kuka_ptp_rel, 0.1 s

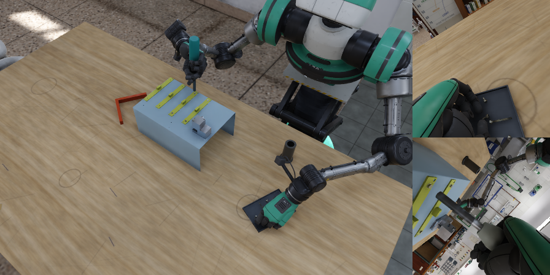R joints 24 35 30 116 106 -85 -133, 506 -290 258, 91 40 -10, -42 90 -15, 0, tips 15 50 120, 24 45 124, 5 37 118, -10 39 72, -22 38 70. L joints 59 31 -43 85 46 -64 27, 655 122 2, -4 -22 -97, -98 18 0, 4, tips 17 -32 106, 18 -60 108, 7 -43 74, -10 -40 66, -21 -39 59. Torso joints 157. Base. Camera 1146 260 1013, -50 -38 -78, -60 80 -1

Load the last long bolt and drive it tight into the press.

L: PTP_REL {A1 0.61, A2 0.43, A3 0.49, A4 0.74, A5 0.59, A6 -1.21, A7 0.04}
L: GRIP(2.9)
L: SET_thumb({thumb_x 0.0, thumb_y -1.6, thumb_z 0.0})
